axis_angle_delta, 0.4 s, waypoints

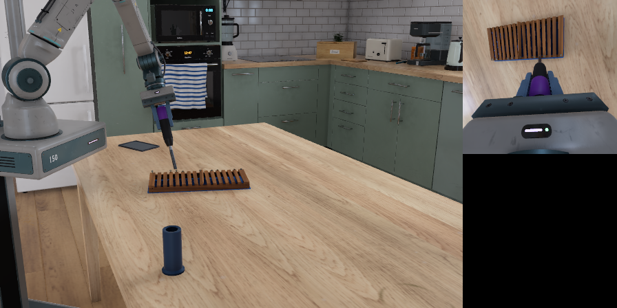R 330 318 172, 32 -24 -92, -88 -43 -19, 31. Base. Camera 990 -1156 513, -27 93 -27, 96 28 0

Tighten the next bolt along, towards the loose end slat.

position: 0.3 -0.3 -0.1; rotation: -0.83 -0.43 -0.36 0.1; gripper: 2.2
base: 0.0 0.0 0.0
